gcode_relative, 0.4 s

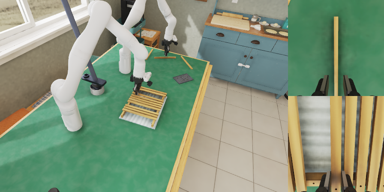R 299 58 71, -4 -1 -100, 7 -100 0, 15. L 299 700 59, -1 0 -100, 49 -87 -1, 24. Camera 678 -801 889, -26 69 -67, 92 40 5

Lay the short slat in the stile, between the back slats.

T1 G91 G1 X0.0 Y0.0 Z0.0 A0.0 B0.0 C0.0 S12.4
T2 G91 G1 X-0.3 Y-0.4 Z-24.3
